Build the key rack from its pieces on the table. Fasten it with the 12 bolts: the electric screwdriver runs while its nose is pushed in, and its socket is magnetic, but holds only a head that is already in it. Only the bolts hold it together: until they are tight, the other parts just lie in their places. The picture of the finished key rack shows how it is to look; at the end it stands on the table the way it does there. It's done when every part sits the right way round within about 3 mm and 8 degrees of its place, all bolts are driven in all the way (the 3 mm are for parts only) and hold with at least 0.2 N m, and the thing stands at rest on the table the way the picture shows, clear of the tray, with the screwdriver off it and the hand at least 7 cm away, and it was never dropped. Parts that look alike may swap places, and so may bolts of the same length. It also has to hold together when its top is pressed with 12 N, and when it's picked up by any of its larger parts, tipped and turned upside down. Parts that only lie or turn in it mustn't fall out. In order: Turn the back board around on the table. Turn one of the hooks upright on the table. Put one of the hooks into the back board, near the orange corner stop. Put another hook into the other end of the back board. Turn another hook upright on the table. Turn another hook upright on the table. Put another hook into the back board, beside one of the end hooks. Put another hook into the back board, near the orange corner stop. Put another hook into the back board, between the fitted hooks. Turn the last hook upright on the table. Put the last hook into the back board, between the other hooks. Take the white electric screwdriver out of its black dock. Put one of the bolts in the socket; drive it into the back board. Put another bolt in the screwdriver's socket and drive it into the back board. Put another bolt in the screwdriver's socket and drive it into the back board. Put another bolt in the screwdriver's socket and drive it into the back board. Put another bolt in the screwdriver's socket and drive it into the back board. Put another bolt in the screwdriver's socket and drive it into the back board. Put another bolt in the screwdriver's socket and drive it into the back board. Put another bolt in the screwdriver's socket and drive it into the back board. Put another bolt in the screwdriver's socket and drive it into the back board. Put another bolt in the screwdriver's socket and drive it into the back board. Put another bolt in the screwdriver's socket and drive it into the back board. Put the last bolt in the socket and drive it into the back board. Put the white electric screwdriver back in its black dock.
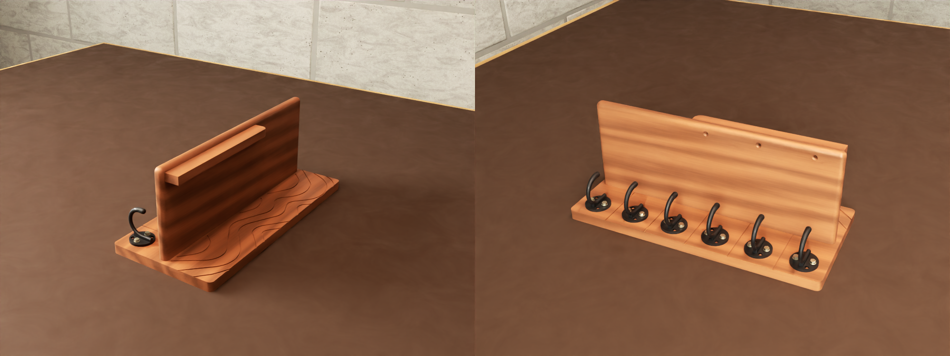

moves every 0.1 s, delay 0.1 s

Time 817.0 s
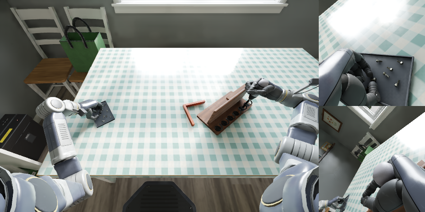C553 R599605357401501486486501599000t516522624i521527614m506542576r490538574l478537573e603601281 L420649349517599497469502405002t518466606i518440608m507457574r490460566l479461560e430629263 E500553

R499504499 Lt499502500
hold
R500504499i504484485
R500504499
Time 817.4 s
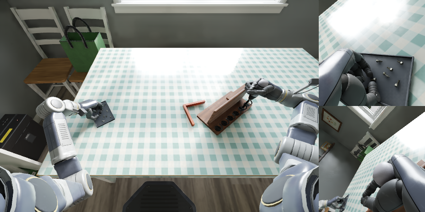C553 R599606357401502486486501599000t516522624i521527614m506542576r490538574l478537573e603601280 L420649349517599496469502405002t518466605i518440608m507457574r490460566l479461560e430629263 E500553

R500504499
hold
R499505499 Lt499502500
hold
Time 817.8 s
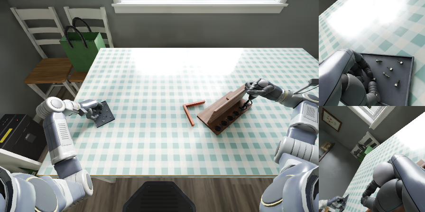C553 R599606357401502485485501599000t516522624i521527614m506542576r490538574l478537573e603601281 L420649349517599496469502405002t518466605i518440608m507457574r490460566l479461560e430629263 E500553

R500505499 Lt499503501
hold
hold
hold
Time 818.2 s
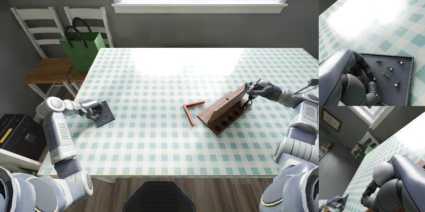C553 R599606357401502485485501599000t516522624i521527614m506542576r490538574l478537573e603601280 L420649349517599496469502405003t518466605i518440608m507457574r490460566l479461560e430629263 E500553

Lt499502500
R501505499
hold
Lt499503501
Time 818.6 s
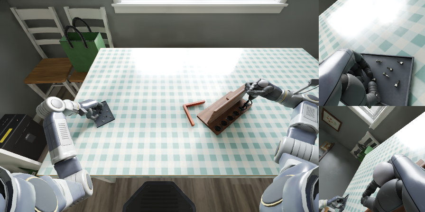C553 R599606357401502485485501599000t516522624i521527614m506542576r490538574l478537573e603601281 L420649349517599496469502405002t518466604i518440608m507457574r490460566l479461560e430629263 E500553

Lt499500502i500505500
R500505499 Lt499499502
L500501499t500498502i501505500
Lt500497501i501505500
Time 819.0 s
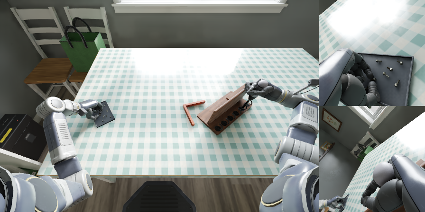C553 R599606357401502485485500599000t516522624i521527614m506542576r490538574l478537573e603601281 L420649349517599496469502405000t518465606i519444608m507457574r490460566l479461560e430629263 E500553

Lt500497500
Lt500497500i500503500
Lt500501500i500501500
Lt500499499i500503498m500500498r500499498l500500498
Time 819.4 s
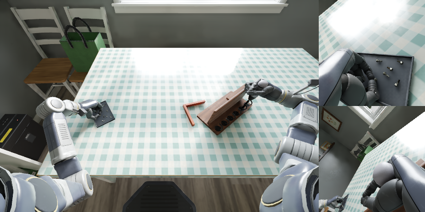C553 R599606357401502485485501599000t516522624i521527614m506542576r490538574l478537573e603601281 L420650349517598497469502405000t518462606i519448608m507457574r490460566l479461560e430629263 E500553

Lm500500497r500500497
Lt500498500m500500497l501500497
Lt500498500m500500497r500500497
R500502499 Lm500500497r500500497l501499498
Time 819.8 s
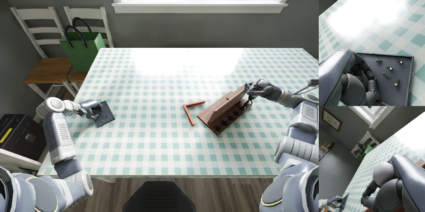C553 R599606357401502485485501599000t516522624i521527614m506542576r490538574l478537573e603601281 L420650349517598497469502405000t518462605i519449607m507457571r490460563l479461557e430629263 E500553

R501499499500498500500 Lm500500497l500500498
R501498498500496501500 L500497499r500499498l500500498
R501498497501496501500 L500494499m500499498l500499498
R501497498501497500500 L500491500t500498499
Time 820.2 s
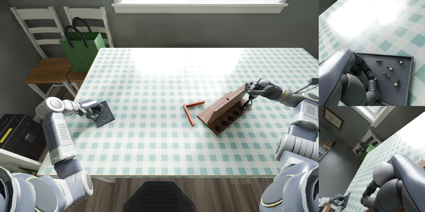C553 R599605356402501482482501598000t516522624i521527614m506542576r490538574l478537573e604599282 L420649348517598496469502405000t518462606i519449607m507457568r491459560l479460554e430629262 E500553

R500496498 L500490499r499499499
R499495499 L500489499
R499494498i504483485 L499490499
R498494498 L499494499
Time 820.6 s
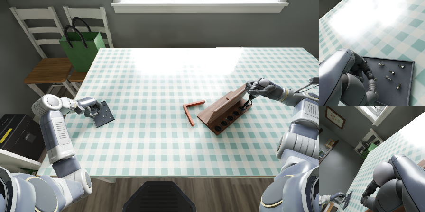C553 R599604355402500480480501598000t516522624i521527614m506542576r490538574l478537573e603598282 L420645348517599497469502405000t518462606i519449607m507456567r490458559l479459553e429629263 E500553

hold
Rt506524494i504483484
L499500499
hold
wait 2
